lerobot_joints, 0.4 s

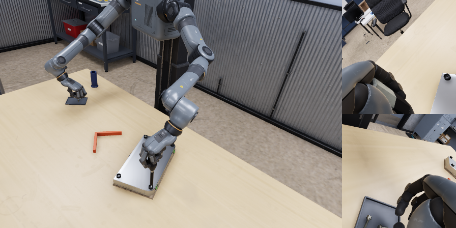R joints 38 22 -44 60 82 -84 -102, 505 -102 33, -3 1 -100, -61 79 3, 2, tips 18 33 108, 25 60 109, 6 44 75, -13 40 67. L joints 13 63 1 58 82 -57 -37, 526 666 192, 0 -1 -100, -100 9 0, 24, tips 16 -29 123, 25 -67 124, 6 -70 124, -14 -43 57. Torso joints 773. Base. Camera 923 1168 848, -55 -60 -57, -77 63 9
{"right_j1.pos": 38.2, "right_j2.pos": 22.0, "right_j3.pos": -44.1, "right_j4.pos": 59.6, "right_j5.pos": 81.7, "right_j6.pos": -84.3, "right_j7.pos": -101.8, "right_grip.pos": 2, "right_thumb_x.pos": 17.6, "right_thumb_y.pos": 33.4, "right_thumb_z.pos": 107.8, "right_index_x.pos": 25.1, "right_index_y.pos": 59.6, "right_index_z.pos": 108.8, "right_middle_x.pos": 5.6, "right_middle_y.pos": 44.2, "right_middle_z.pos": 74.8, "right_ring_x.pos": -13.1, "right_ring_y.pos": 40.2, "right_ring_z.pos": 66.6, "left_j1.pos": 13.0, "left_j2.pos": 62.7, "left_j3.pos": 0.9, "left_j4.pos": 58.2, "left_j5.pos": 81.5, "left_j6.pos": -56.7, "left_j7.pos": -36.8, "left_grip.pos": 25, "left_thumb_x.pos": 16.4, "left_thumb_y.pos": -28.6, "left_thumb_z.pos": 123.1, "left_index_x.pos": 25.4, "left_index_y.pos": -67.4, "left_index_z.pos": 124.0, "left_middle_x.pos": 5.6, "left_middle_y.pos": -70.1, "left_middle_z.pos": 124.4, "left_ring_x.pos": -13.5, "left_ring_y.pos": -42.6, "left_ring_z.pos": 56.6, "t1.pos": 772.9, "forward.pos": 0.0, "left.pos": 0.0, "turn_left.pos": 0.0}

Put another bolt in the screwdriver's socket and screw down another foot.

{"right_j1.pos": 38.1, "right_j2.pos": 22.1, "right_j3.pos": -44.1, "right_j4.pos": 59.8, "right_j5.pos": 81.7, "right_j6.pos": -84.3, "right_j7.pos": -101.8, "right_grip.pos": 2, "right_thumb_x.pos": 17.6, "right_thumb_y.pos": 33.2, "right_thumb_z.pos": 107.9, "right_index_x.pos": 25.0, "right_index_y.pos": 59.7, "right_index_z.pos": 108.8, "right_middle_x.pos": 5.6, "right_middle_y.pos": 44.2, "right_middle_z.pos": 74.9, "right_ring_x.pos": -13.1, "right_ring_y.pos": 40.2, "right_ring_z.pos": 66.7, "left_j1.pos": 12.8, "left_j2.pos": 62.7, "left_j3.pos": 0.9, "left_j4.pos": 58.8, "left_j5.pos": 81.3, "left_j6.pos": -56.6, "left_j7.pos": -36.3, "left_grip.pos": 9, "left_thumb_x.pos": 20.3, "left_thumb_y.pos": -62.4, "left_thumb_z.pos": 108.2, "left_index_x.pos": 25.4, "left_index_y.pos": -53.4, "left_index_z.pos": 120.0, "left_middle_x.pos": 4.6, "left_middle_y.pos": -50.1, "left_middle_z.pos": 115.5, "left_ring_x.pos": -13.4, "left_ring_y.pos": -42.6, "left_ring_z.pos": 56.7, "t1.pos": 773.1, "forward.pos": 0.0, "left.pos": 0.0, "turn_left.pos": 0.0}
